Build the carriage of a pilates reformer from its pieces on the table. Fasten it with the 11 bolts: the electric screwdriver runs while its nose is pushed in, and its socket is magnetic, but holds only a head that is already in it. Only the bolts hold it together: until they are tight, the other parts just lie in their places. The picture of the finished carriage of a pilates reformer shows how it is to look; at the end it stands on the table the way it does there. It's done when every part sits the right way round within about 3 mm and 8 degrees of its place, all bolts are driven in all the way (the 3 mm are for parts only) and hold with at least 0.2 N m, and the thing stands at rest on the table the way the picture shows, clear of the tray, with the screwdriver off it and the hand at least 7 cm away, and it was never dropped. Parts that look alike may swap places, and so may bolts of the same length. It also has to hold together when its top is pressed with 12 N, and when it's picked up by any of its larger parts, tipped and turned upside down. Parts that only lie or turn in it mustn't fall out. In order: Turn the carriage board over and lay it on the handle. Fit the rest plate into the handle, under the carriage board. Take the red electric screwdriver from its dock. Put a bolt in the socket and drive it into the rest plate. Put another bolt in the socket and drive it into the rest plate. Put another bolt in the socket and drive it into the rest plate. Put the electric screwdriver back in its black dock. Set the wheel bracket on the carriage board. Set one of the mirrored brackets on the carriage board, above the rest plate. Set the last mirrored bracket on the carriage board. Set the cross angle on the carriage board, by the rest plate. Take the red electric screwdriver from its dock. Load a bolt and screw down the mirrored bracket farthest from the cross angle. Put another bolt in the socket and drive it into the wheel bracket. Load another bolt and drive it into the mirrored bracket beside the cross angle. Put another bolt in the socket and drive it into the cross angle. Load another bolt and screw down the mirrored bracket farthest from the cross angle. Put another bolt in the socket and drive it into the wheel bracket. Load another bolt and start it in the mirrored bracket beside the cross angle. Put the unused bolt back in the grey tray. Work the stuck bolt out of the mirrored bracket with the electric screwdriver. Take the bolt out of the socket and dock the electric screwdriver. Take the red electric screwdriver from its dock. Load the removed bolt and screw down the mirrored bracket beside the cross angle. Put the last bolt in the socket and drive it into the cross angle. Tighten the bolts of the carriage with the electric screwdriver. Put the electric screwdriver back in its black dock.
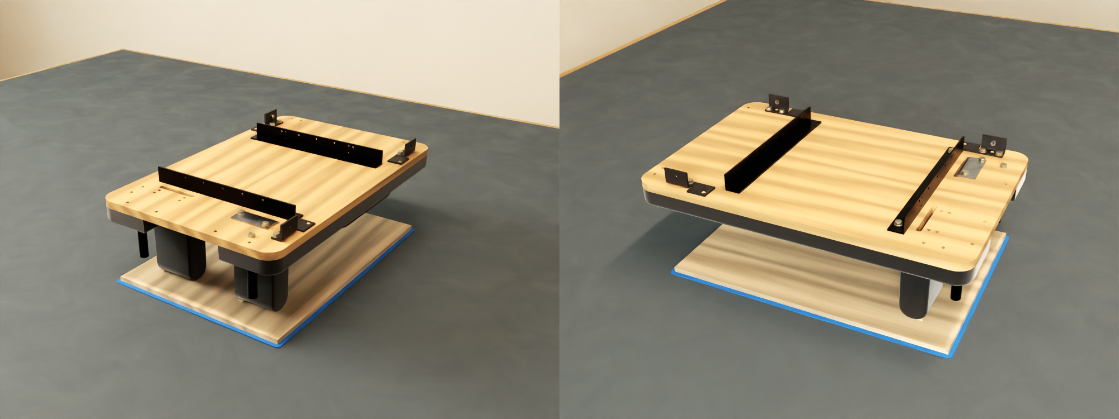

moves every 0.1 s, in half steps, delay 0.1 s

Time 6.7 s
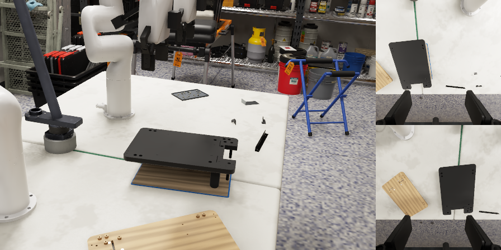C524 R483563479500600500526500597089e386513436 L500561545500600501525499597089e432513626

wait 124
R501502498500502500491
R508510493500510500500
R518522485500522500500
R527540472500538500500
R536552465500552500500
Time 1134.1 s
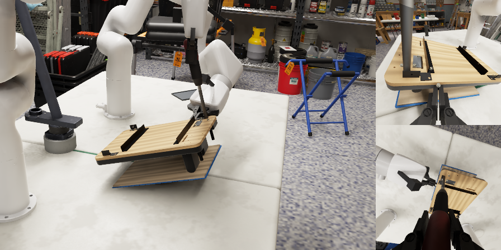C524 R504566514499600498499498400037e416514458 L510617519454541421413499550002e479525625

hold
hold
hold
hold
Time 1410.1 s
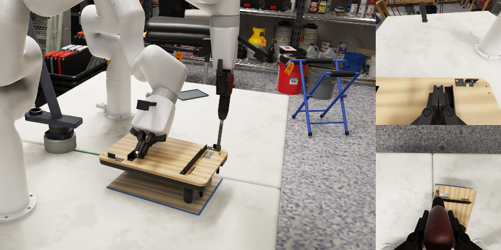C524 R526582497506600494474496404034e427518455 L474623480471563428407499537002e434519579

R506500497503502502500 L528486504500486500500
R507500495502510501500 L539494508499480502500
R506502497500518500500 L545496510497476501500
R505500499499530497500 L550498513498472499500
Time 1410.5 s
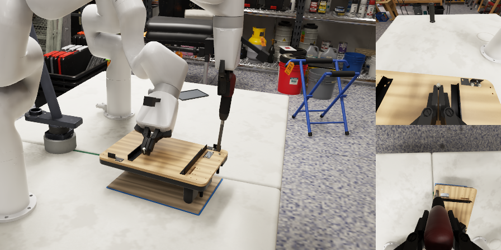C524 R527582496503600494465496406034e429519455 L482621482482562424403499523002e435518581

R504500500498540496500 L550498513498472499500e496500502
R504500500498544496500 L548498513498472499500
R503500499497546498500 L549498514498472499500
R503500499498546496500 L549498514498472499500
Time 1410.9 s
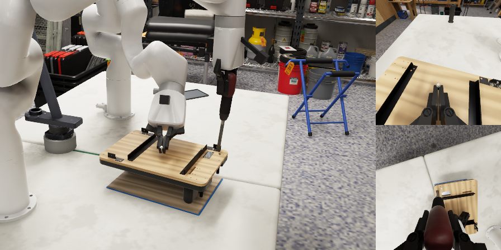C524 R528582496502600493441496419034e430520456 L490621484496561421400500505002e435517582

R503500502497546498500 L548502513500472500500
R504500500495546497500 L540502511500476500500
R504500500495544497500 L528504507498484499500
R504500500497544498500 L516508504498490499500
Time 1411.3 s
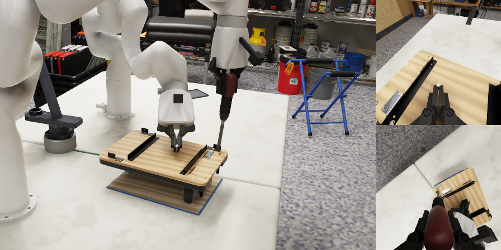C524 R528582497500600490418494443034e433521458 L499621487509561421401500489002e434518581

R503500499497546498500 L508510502
R502500501496544500500 L503510499
R502500501496538500500 L503510499
R502502501496532500500 L498508499
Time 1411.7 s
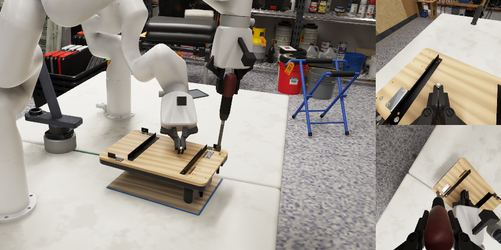C524 R529582497496599489404493472034e435523459 L500624487510561421401500487002e433519578

R500500500497522498500 L498506499
R500500500497510498500 L499504502
hold
hold
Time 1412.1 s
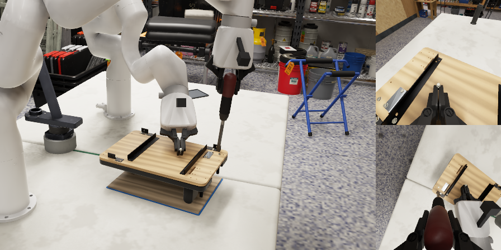C524 R529582497495599489402493482034e436524460 L500624487510560421401500487002e433519578

hold
hold
hold
hold
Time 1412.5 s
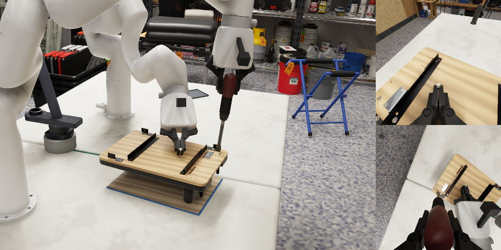C524 R529582497495599488402493482034e436524460 L500624487510560421401500487002e433519578

hold
hold
hold
hold
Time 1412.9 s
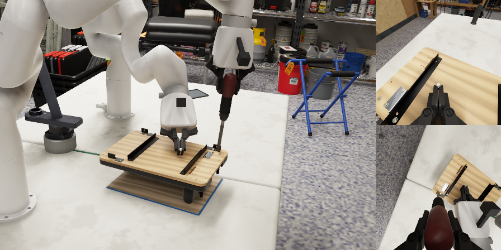C524 R529582497495599489402493482034e436524460 L500624487510560421401500487002e433519578

hold
hold
hold
hold
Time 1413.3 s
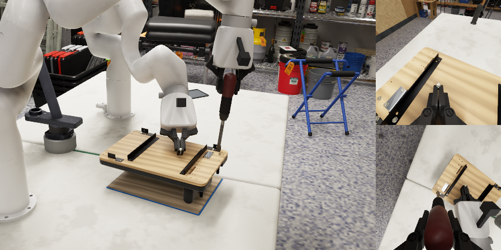C524 R529582497495599489402493482034e436524460 L500624487510560421401500487002e433519578

hold
hold
hold
hold
